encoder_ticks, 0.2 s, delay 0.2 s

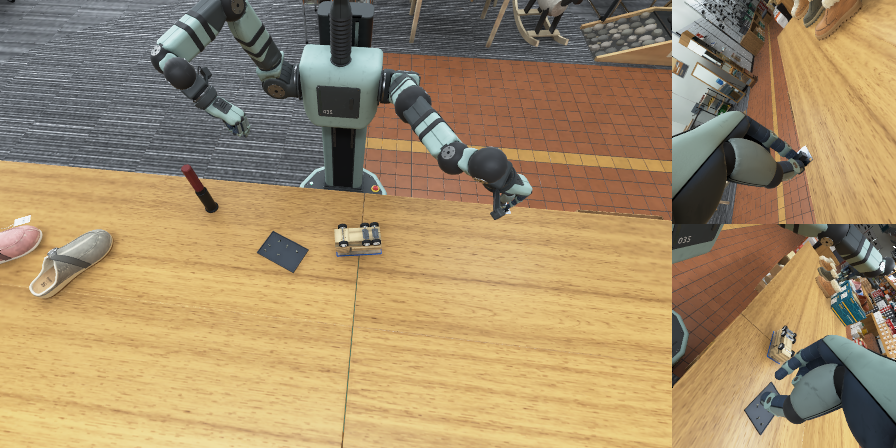R joints 170 11 -33 97 -82 -60 -37, 382 -253 328, 0 0 -100, 18 98 0, 10, tips 13 24 104, 13 56 105, 5 37 62, -9 34 55. L joints 123 -4 -50 40 32 -89 47, 551 457 329, -5 9 -99, 30 -95 -10, 0, tips 14 -33 105, 15 -46 106, 5 -38 54, -8 -36 48. Torso joints 606. Base. Camera 1011 104 983, -49 -7 -87, -12 99 -1
3984,2174,1673,3146,1113,1367,1624,10,13,24,104,13,56,105,5,37,62,-9,34,55,3448,2007,1482,2498,2415,1035,2586,0,14,-33,105,15,-46,106,5,-38,54,-8,-36,48,606,0,0,2048

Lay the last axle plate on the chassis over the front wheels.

3984,2173,1674,3147,1113,1367,1624,10,12,24,104,13,56,105,5,36,62,-9,34,55,3448,2008,1482,2497,2415,1035,2586,0,16,-42,102,15,-38,103,5,-38,54,-8,-36,48,606,2,-120,2049
